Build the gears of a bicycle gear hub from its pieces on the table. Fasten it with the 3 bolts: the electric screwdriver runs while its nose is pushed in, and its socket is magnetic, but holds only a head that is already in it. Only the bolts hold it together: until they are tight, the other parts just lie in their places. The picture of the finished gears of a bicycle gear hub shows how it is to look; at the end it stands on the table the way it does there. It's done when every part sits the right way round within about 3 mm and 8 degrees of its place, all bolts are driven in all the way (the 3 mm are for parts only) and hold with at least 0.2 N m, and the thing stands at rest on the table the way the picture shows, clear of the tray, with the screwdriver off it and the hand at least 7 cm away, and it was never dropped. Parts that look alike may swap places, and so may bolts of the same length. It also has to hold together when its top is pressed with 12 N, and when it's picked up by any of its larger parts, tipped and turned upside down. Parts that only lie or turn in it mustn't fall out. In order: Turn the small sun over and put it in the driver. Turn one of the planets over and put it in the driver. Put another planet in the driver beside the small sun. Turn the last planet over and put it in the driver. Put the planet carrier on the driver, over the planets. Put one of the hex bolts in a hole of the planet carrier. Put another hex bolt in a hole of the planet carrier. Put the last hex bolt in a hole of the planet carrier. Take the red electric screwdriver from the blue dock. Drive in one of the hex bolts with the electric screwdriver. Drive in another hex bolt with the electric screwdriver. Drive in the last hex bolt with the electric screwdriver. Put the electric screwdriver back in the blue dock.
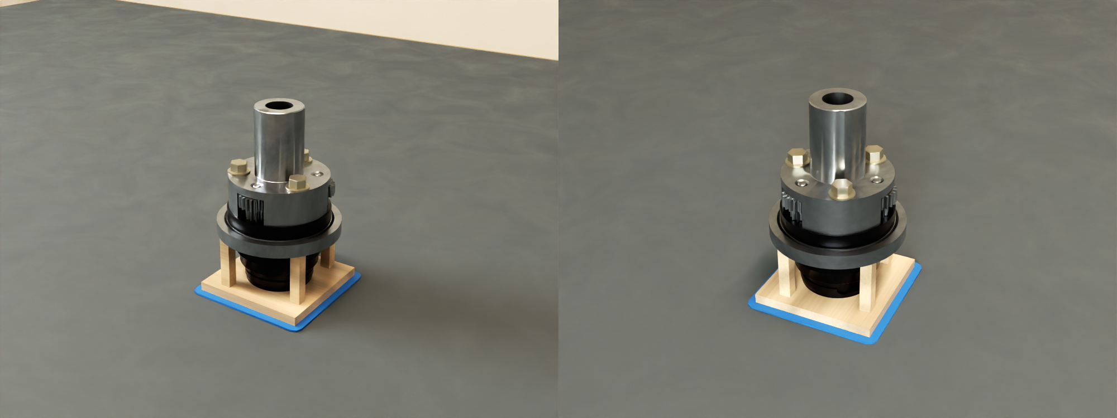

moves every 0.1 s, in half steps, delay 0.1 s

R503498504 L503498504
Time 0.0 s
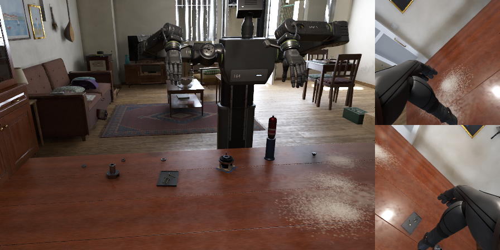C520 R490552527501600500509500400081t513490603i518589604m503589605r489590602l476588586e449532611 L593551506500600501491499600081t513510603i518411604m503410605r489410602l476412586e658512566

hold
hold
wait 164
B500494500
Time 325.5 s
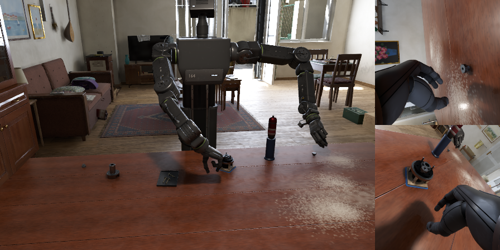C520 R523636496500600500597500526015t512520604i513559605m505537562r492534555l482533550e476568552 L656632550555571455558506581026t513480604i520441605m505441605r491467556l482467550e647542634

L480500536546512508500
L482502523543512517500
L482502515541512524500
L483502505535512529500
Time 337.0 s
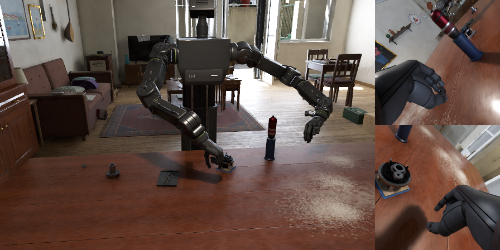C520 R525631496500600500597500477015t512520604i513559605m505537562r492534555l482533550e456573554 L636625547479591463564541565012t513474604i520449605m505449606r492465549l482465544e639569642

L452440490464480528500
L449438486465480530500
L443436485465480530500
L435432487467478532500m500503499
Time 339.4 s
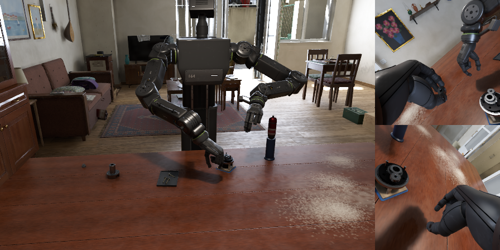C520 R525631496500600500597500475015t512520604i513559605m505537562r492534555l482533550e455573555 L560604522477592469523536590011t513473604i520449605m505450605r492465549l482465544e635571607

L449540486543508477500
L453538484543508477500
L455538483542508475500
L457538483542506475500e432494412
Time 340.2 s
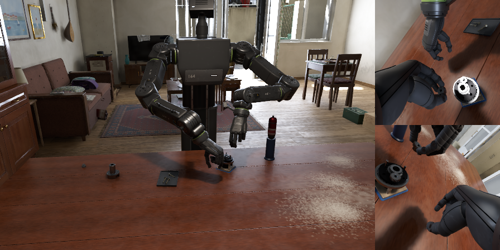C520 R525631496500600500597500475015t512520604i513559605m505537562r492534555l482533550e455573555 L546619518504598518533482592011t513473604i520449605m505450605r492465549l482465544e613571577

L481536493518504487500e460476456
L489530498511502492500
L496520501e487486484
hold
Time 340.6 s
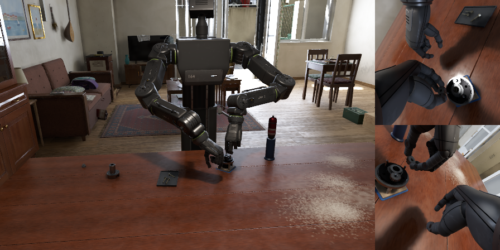C520 R525631495500600500597500475015t512520604i513559605m505537562r492534555l482533550e455573555 L543624517510596526534472590011t513473604i520449605m505450605r492465549l482465544e608569572

hold
hold
L500500502
hold
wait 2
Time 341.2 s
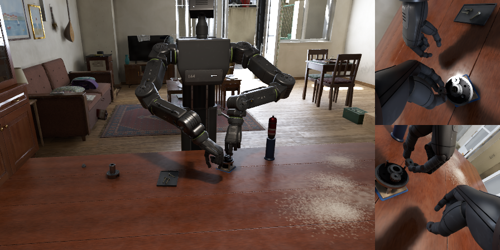C520 R525631496500600500597500475015t512520604i513559605m505537562r492534555l482533550e455573555 L544625518510596526534472590011t513473604i520449605m505450605r492465549l482465544e608568572

hold
hold
Lt501494498
hold
Lt501494499i499504499
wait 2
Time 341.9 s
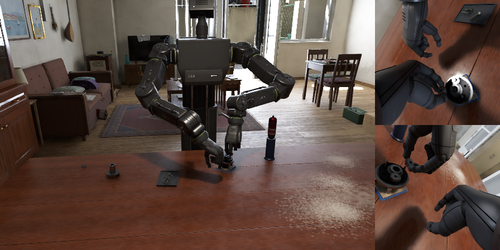C520 R525631496500600500597500475015t512520604i513559605m505537562r492534555l482533550e455573555 L544625518510596526534472590011t513473604i520449605m505450605r492465549l482465544e608568572

hold
hold
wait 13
Lm500502500
hold
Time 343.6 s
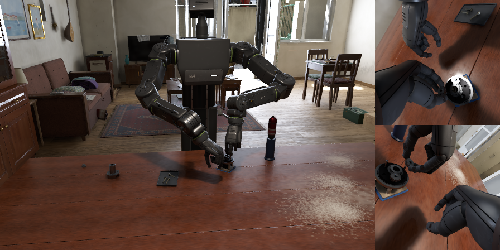C520 R525631496500600500597500475015t512520604i513559605m505537562r492534555l482533550e455573555 L544625518510596526534472590011t513473604i520449605m505450605r492465549l482465544e608568572

hold
hold
Lm500503499
hold
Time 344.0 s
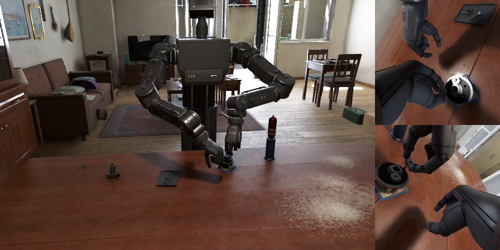C520 R525631496500600500597500475015t512520604i513559605m505537562r492534555l482533550e455573555 L544625518510596526534472590011t513473604i520449605m505450606r492465549l482465544e608568572

hold
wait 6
Lt500494498
hold
hold
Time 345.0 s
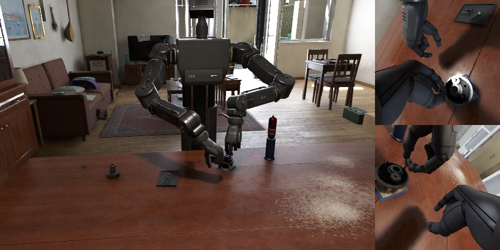C520 R525631496500600500597500475015t512520604i513559605m505537562r492534555l482533550e455573555 L544625518510596526534472590011t513473604i520449605m505450606r492465549l482465544e608568572

Li499503499
hold
hold
hold
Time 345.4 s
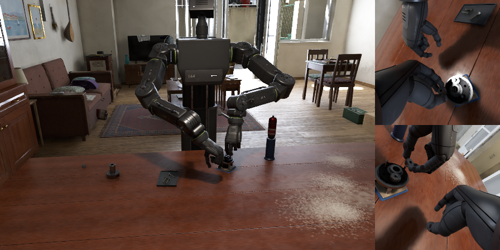C520 R525631496500600500597500475015t512520604i513559605m505537562r492534555l482533550e455573555 L544625518510596526534472590011t513473604i520449605m505450606r492465549l482465544e608568572

hold
Lm500503498
hold
hold
Lm500502499
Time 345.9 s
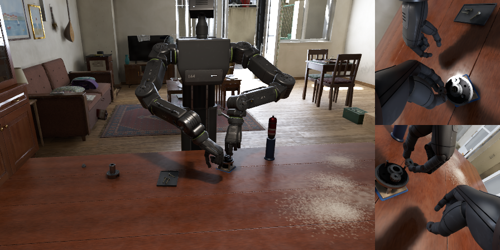C520 R525631496500600500597500475015t512520604i513559605m505537562r492534555l482533550e455573555 L544625518510596526534472590011t513473604i520449605m505450605r492465549l482465544e608568572

L498500502500502500500
L498502502498506502500
L498504502496510503500
L501504504496510503500
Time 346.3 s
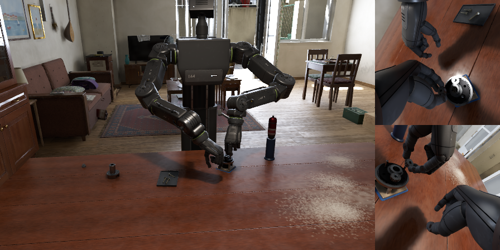C520 R525631496500600500597500475015t512520604i513559605m505537562r492534555l482533550e455573555 L543626517510596526535472589011t513473604i520449605m505450605r492465549l482465544e608568572

L501504504496508503500
L501504504
hold
L498504502500502500500
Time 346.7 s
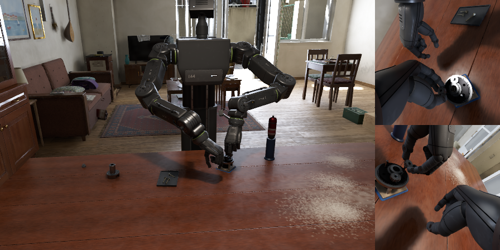C520 R525631496500600500597500475015t512520604i513559605m505537562r492534555l482533550e455573555 L544627518510597524539474588011t513473604i520449605m505450605r492465549l482465544e609568573

hold
hold
L500500502498500500500
L501500504
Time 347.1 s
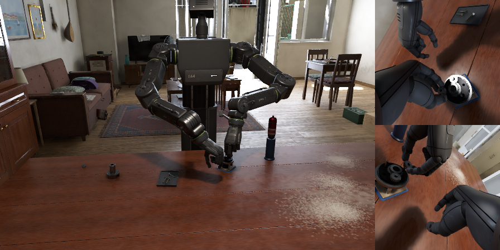C520 R525631496500600500597500475015t512520604i513559605m505537562r492534555l482533550e455573555 L543627518511597524540474588011t513473604i520449605m505450605r492465549l482465544e609568573

hold
L501500506498500500500
L501500506492500503500
L501498506483500507500
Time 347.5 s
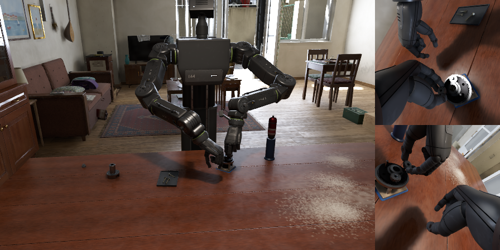C520 R525631496500600500597500475015t512520604i513559605m505537562r492534555l482533550e455573555 L544627518510597523540475588011t513473604i520449605m505450605r492465549l482465544e609569573

L501498506483500507500
L501498506487500504500
hold
hold
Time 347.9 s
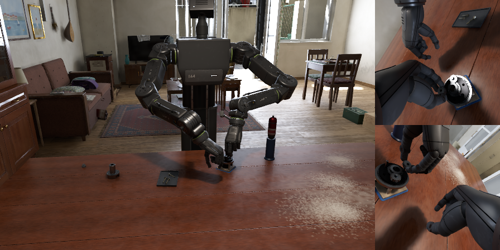C520 R525631496500600500597500475015t512520604i513559605m505537562r492534555l482533550e455573555 L544627518507599515541484590011t513473604i520449605m505450605r492465549l482465544e612570576

Li500504499
hold
hold
hold
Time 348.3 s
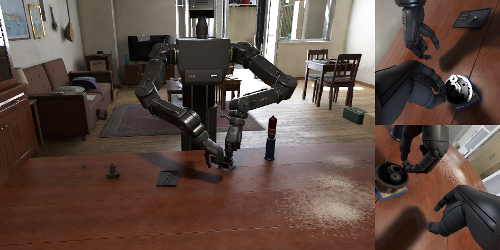C520 R525631496500600500597500475015t512520604i513559605m505537562r492534555l482533550e455573555 L544627518507599514541484590011t513473604i520449605m505450605r492465549l482465544e612570576

Li499503499
hold
hold
hold
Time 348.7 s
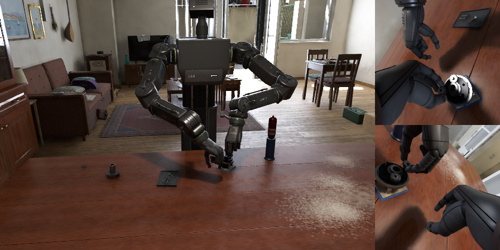C520 R525631496500600500597500475015t512520604i513559605m505537562r492534555l482533550e455573555 L544627518507599514541484590011t513473604i520449605m505450605r492465549l482465544e612570576

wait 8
Lt501494499
hold
hold
Lt501494498
hold
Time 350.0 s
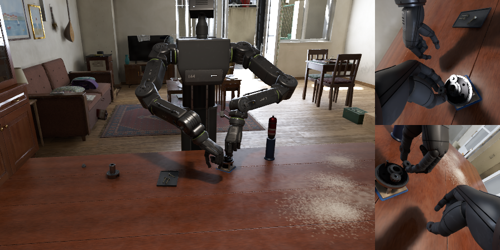C520 R525631496500600500597500475015t512520604i513559605m505537562r492534555l482533550e455573555 L544627518507599514541484590011t513473604i520449605m505450605r492465549l482465544e612570576

hold
hold
hold
hold
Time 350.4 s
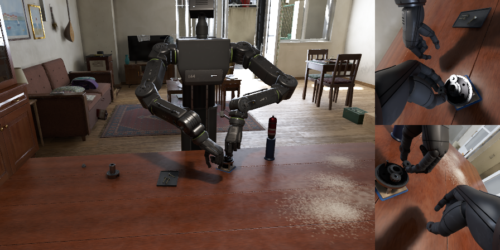C520 R525631496500600500597500475015t512520604i513559605m505537562r492534555l482533550e455573555 L544627518507599514541484590011t513473604i520449605m505450605r492465549l482465544e612570576

hold
hold
hold
Li500504499
Lt500494499
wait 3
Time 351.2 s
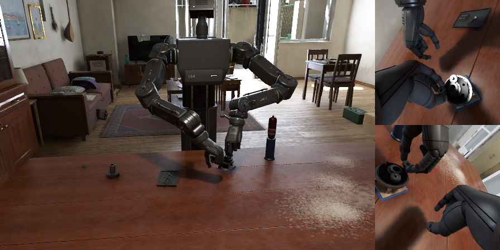C520 R525631496500600500597500475015t512520604i513559605m505537562r492534555l482533550e455573555 L544627518507599514541484590011t513473604i521449605m505450605r492465549l482465544e612570576

hold
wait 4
Lt501494498
hold
L500500502496500501500
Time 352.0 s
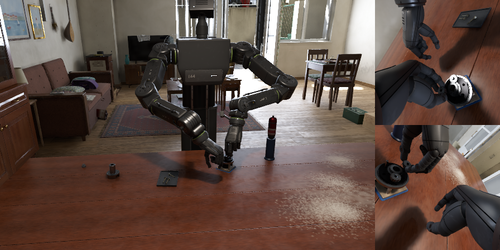C520 R525631496500600500597500475015t512520604i513559605m505537562r492534555l482533550e455573555 L544627518507599514541484590011t513473604i521449605m505450605r492465549l482465544e612570576

L501500504487500504500t501495498i499503499
L499500506479500506500l500500501
L500502510473500509500
L500502510473500509500t500495499
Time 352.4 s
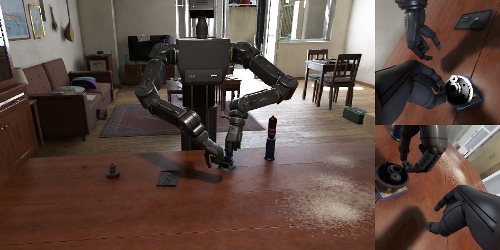C520 R525631496500600500597500475015t512520604i513559605m505537562r492534555l482533550e455573555 L544628519505600507541492591011t513473604i520449605m505450605r492465549l482465544e614571578

L501502508481498505500r500500501
L501502504
L498502502496496501500
L498504500
